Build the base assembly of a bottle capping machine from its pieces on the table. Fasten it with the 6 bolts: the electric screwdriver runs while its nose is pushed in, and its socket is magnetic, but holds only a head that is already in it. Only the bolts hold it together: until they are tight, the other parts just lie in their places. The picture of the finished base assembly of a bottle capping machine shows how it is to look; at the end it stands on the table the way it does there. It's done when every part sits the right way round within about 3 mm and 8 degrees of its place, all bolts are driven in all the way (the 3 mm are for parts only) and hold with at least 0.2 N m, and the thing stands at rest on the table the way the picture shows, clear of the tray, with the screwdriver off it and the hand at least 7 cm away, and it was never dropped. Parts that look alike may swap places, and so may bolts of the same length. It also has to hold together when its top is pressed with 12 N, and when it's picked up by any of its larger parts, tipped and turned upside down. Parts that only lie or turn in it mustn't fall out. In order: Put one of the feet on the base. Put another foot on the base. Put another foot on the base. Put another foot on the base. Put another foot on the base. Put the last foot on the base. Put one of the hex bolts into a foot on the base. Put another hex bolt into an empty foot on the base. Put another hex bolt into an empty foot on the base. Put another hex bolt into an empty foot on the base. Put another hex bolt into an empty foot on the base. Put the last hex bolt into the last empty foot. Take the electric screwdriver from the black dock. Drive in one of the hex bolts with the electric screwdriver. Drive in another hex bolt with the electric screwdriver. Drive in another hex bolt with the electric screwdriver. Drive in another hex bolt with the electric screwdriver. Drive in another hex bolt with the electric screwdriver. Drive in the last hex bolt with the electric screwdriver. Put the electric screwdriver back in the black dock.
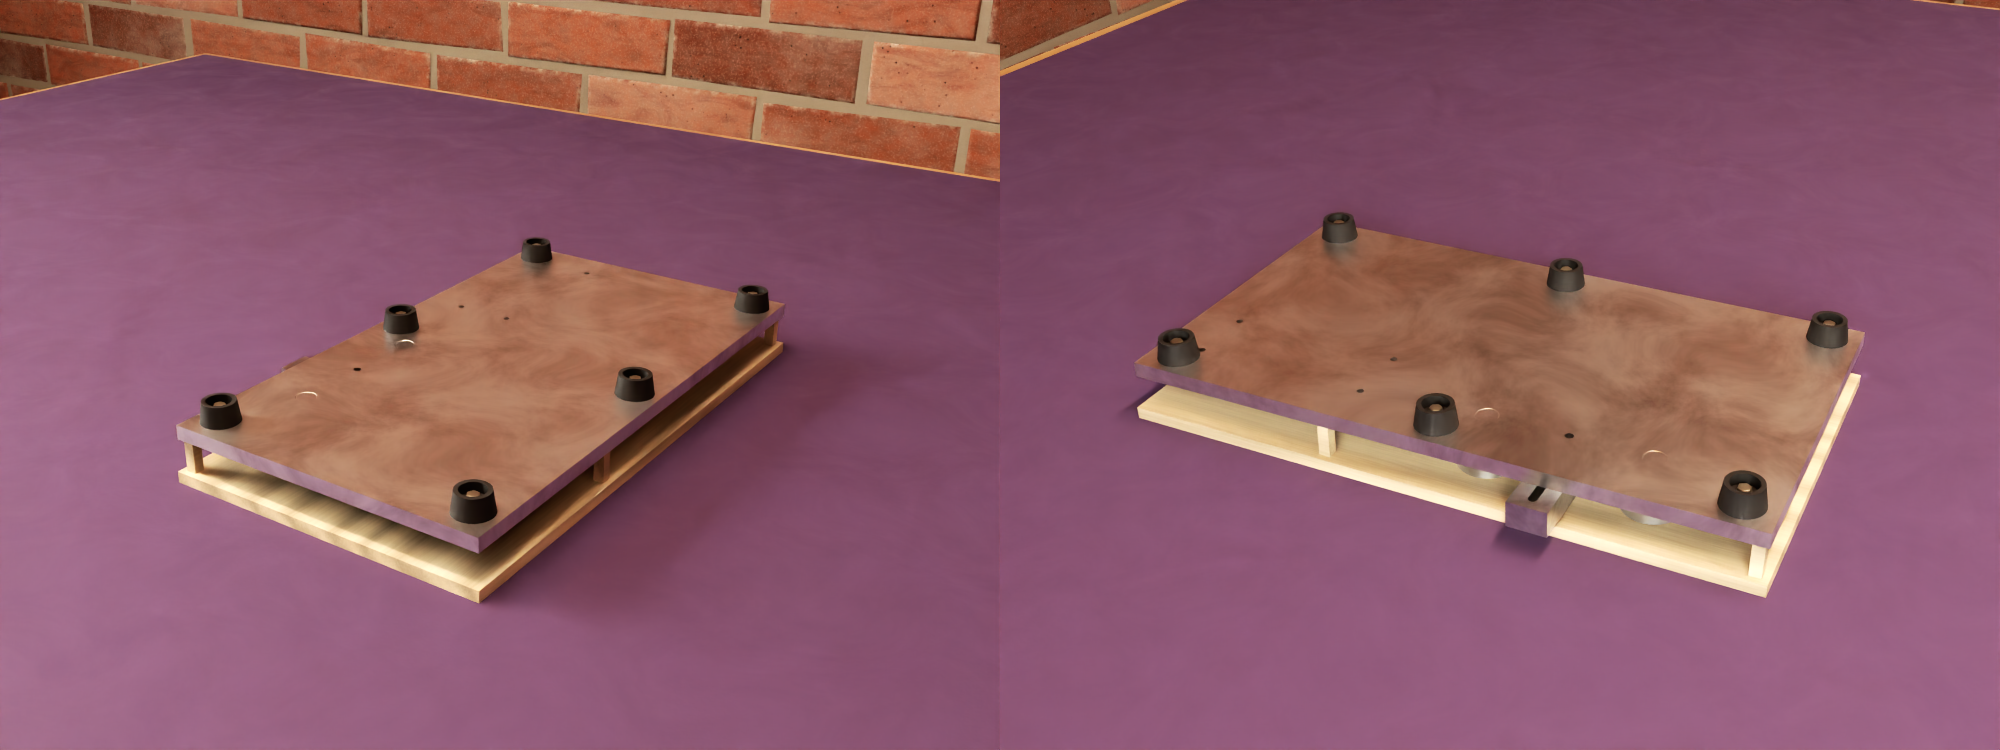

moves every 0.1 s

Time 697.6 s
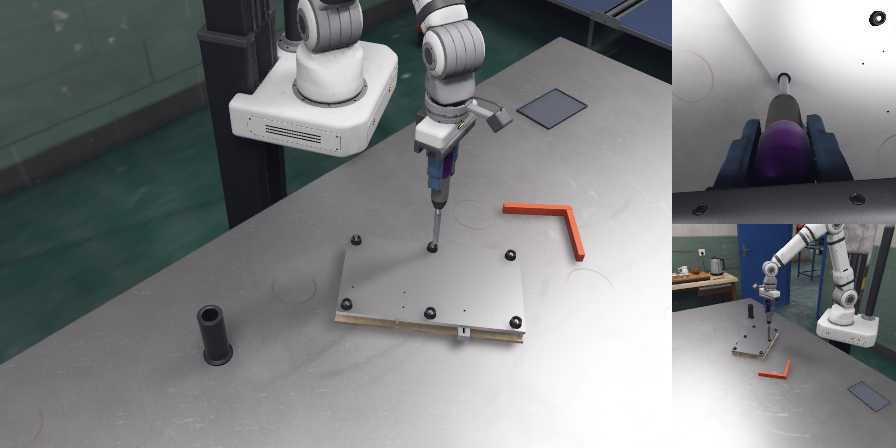C546 R547677450498600495441495420034e512566520

R495502503
R496502502
hold
hold
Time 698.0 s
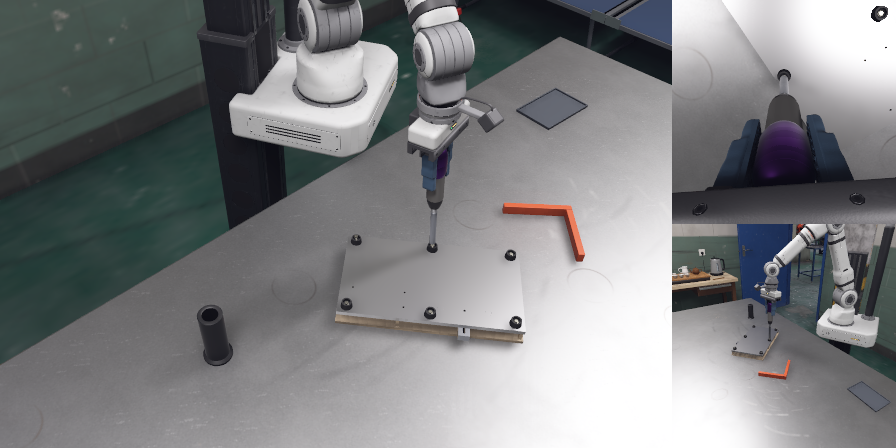C546 R546678451499600495441496420034e511566521

hold
hold
hold
hold
hold
hold
hold
R500499500500500499500
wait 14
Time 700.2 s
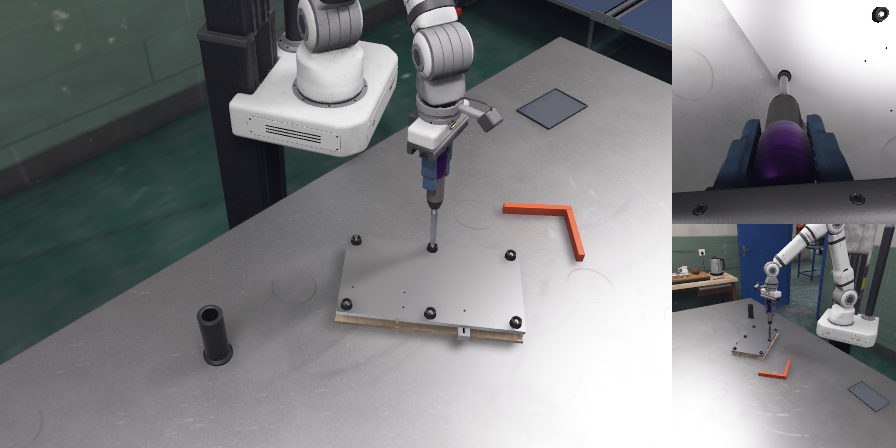C546 R546678451500600495440496420034e511566521

R501499499500500501500
R501499498
R501501498
R500502499
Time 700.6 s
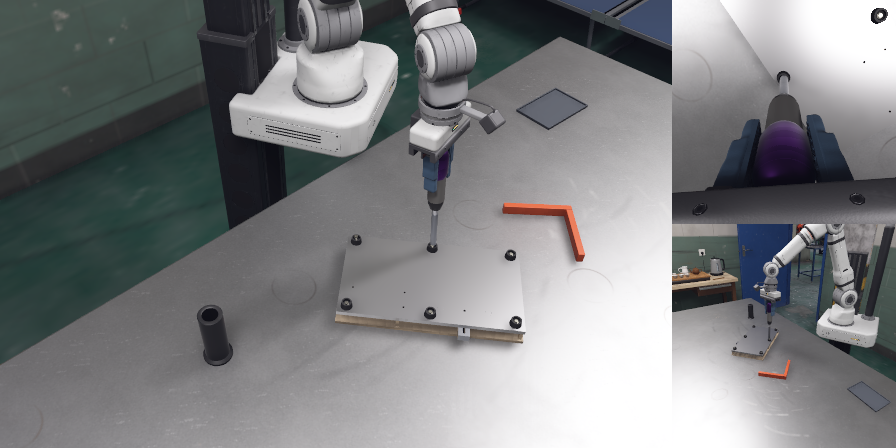C546 R546679450499600495441496420034e511566520

R500503500
R500502501
R500502501501500500500
hold
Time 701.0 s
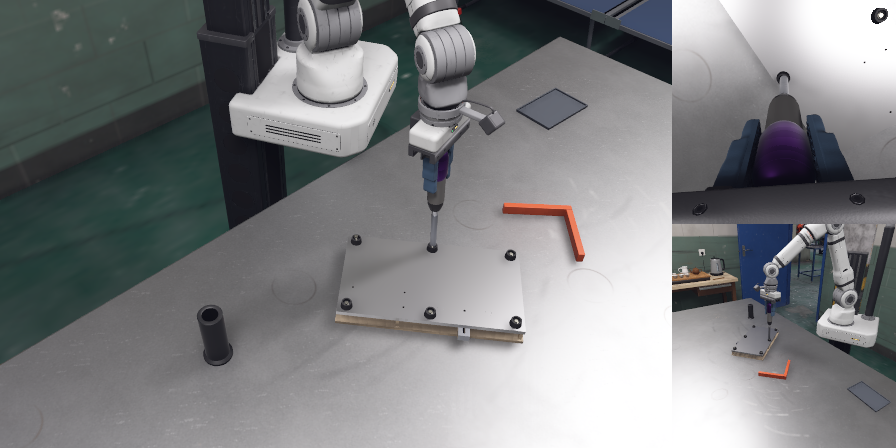C546 R546679450499600495441496420034e511566520

hold
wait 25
R501501500501500501500
R504501500501500503500
R506501499502500505500
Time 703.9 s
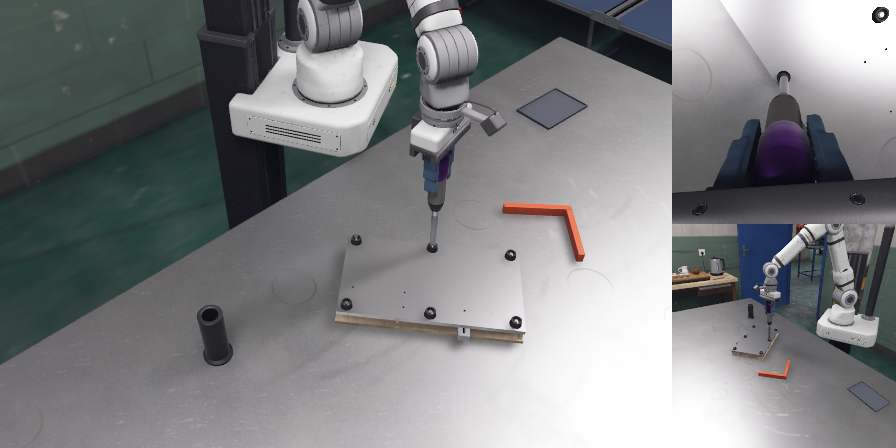C546 R547679450498600496441495420034e512567519

R506501499501500505500
R504501499501500503500
R502501500500500502500
hold
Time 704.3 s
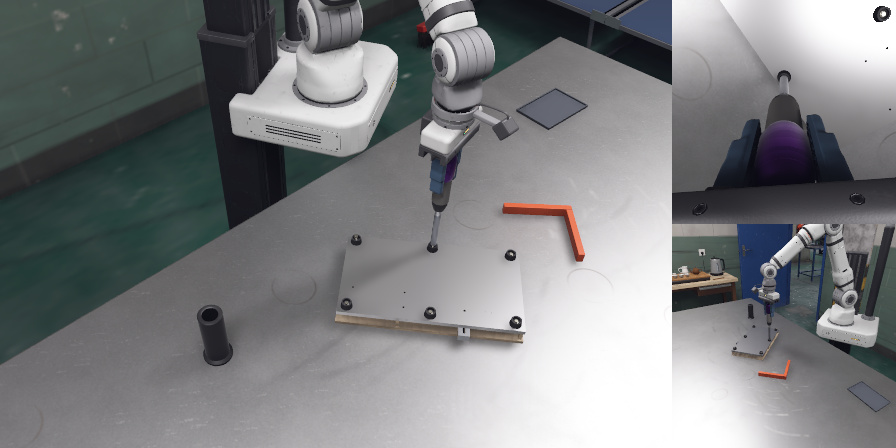C546 R549679450493600498441494420034e514568517

hold
hold
hold
hold
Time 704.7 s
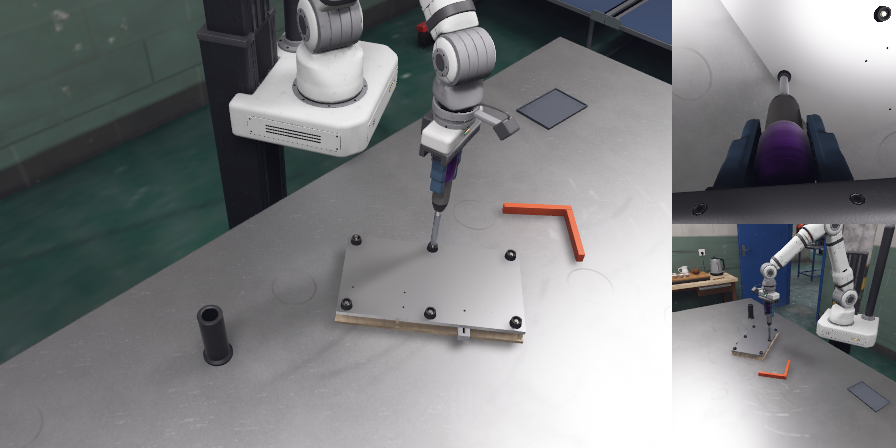C546 R549679450493600498441494420034e514568517

hold
hold
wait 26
R500499500
R500498500
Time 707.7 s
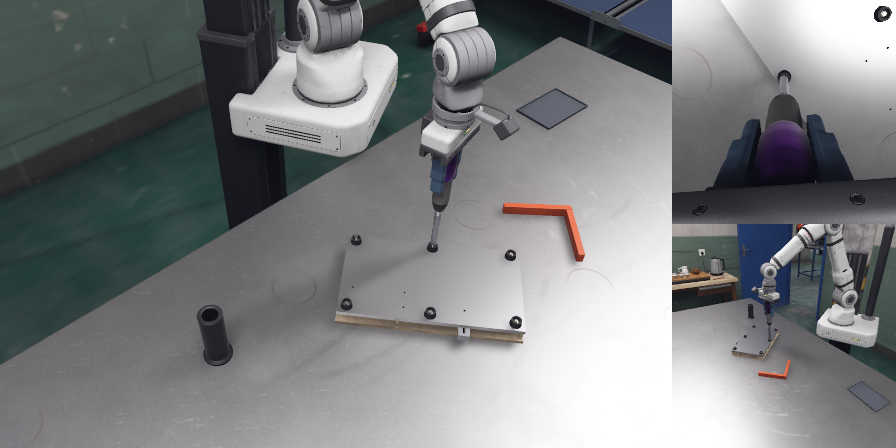C546 R549679450493600498441494420034e514568517

R500497500
R500496500
R501495500500505500500
R502494499500512500500
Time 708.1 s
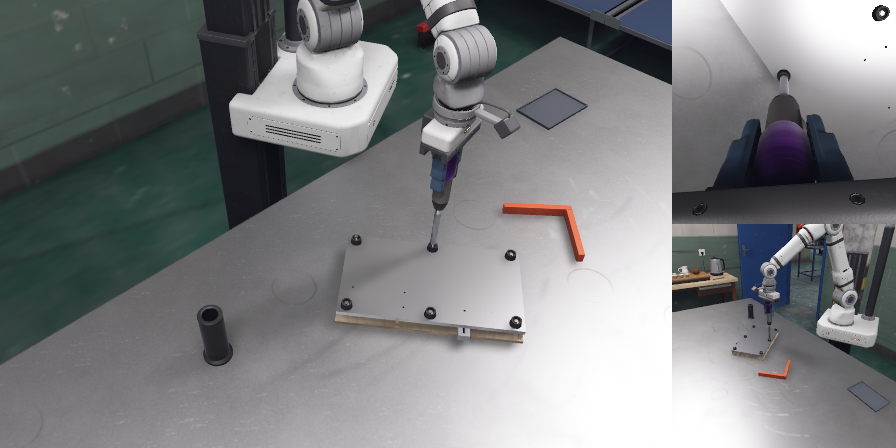C546 R549678450492600498439493421034e514568518

R503494498500517500500
R503495497500519500500
R504496497500519500500
R504496497500519500500
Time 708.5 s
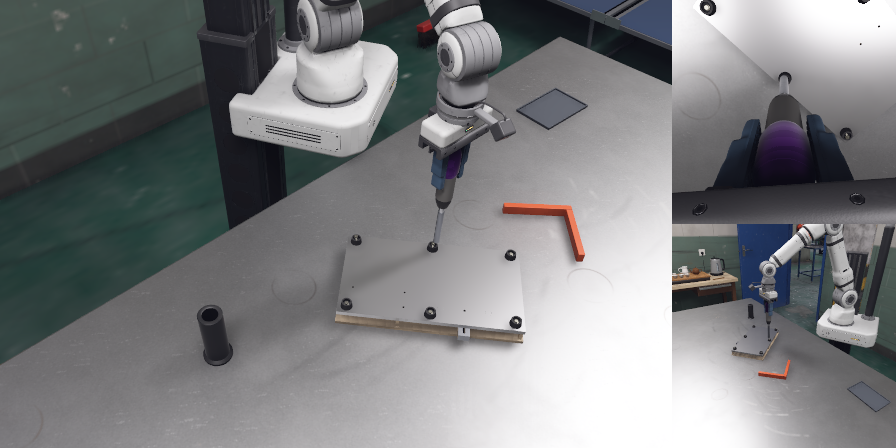C546 R550677448492600499424494436034e514568518

R504497497500519500500
R503498497500518500500
R502499498500513500500
R501499499
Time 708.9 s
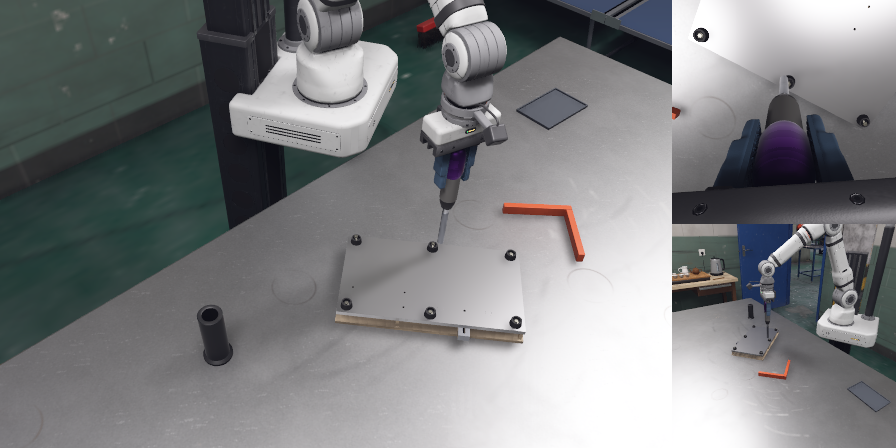C546 R552676446492600502409494458034e515568517

R500499500500502500500
hold
hold
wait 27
R500499502498500500500
